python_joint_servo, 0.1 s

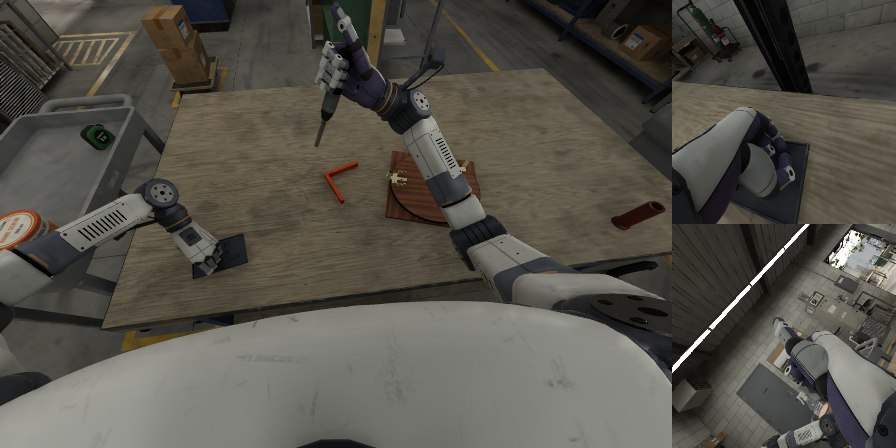R joints 37 21 -24 92 140 -51 13, 531 -36 422, -52 77 37, 85 44 29, 0, tips 67 95 79, 22 38 70, 6 33 62, -11 31 61, -28 39 70. L joints 48 59 -71 91 103 -94 -102, 365 328 5, -18 15 -97, 69 72 -2, 0, tips 18 -37 106, 19 -56 108, 7 -44 74, -10 -41 66, -21 -39 60. Torso joints 676. Base. Camera 116 -9 610, 49 -6 -87, -13 -99 0
right.servo_j([0.648, 0.368, -0.412, 1.607, 2.442, -0.888, 0.235])
right.gripper.move(0.000)
right.move_thumb(0.067, 0.095, 0.079)
right.move_index(0.022, 0.038, 0.070)
right.move_middle(0.006, 0.033, 0.062)
right.move_ring(-0.011, 0.031, 0.061)
right.move_little(-0.028, 0.039, 0.070)
left.servo_j([0.833, 1.031, -1.243, 1.584, 1.793, -1.635, -1.787])
left.gripper.move(0.000)
left.move_thumb(0.018, -0.037, 0.106)
left.move_index(0.019, -0.056, 0.108)
left.move_middle(0.007, -0.044, 0.074)
left.move_ring(-0.010, -0.041, 0.066)
left.move_little(-0.021, -0.039, 0.060)
torso.move(0.676)
base.move(0.000, 0.000, 0.000)

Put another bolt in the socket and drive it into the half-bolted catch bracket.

right.servo_j([0.649, 0.369, -0.412, 1.607, 2.441, -0.889, 0.234])
right.move_thumb(0.064, 0.096, 0.080)
right.move_index(0.022, 0.039, 0.066)
right.move_middle(0.006, 0.036, 0.057)
right.move_ring(-0.012, 0.033, 0.057)
right.move_little(-0.028, 0.040, 0.068)
left.servo_j([0.833, 1.023, -1.244, 1.577, 1.790, -1.633, -1.788])
left.move_thumb(0.018, -0.037, 0.107)
left.move_index(0.018, -0.056, 0.108)
